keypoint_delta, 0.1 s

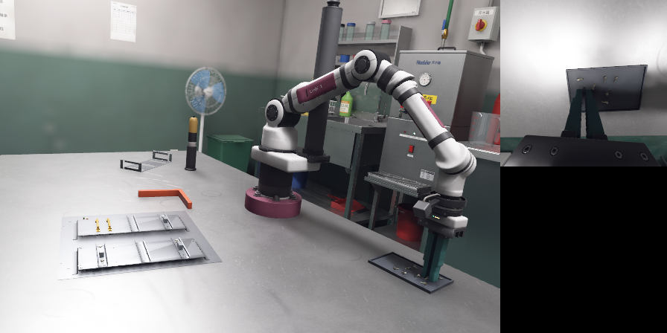R 414 359 733, 0 100 0, -47 0 88, 6. Camera 376, 2 22 98, 100 -10 0

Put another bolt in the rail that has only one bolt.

R497489500498500504502500496
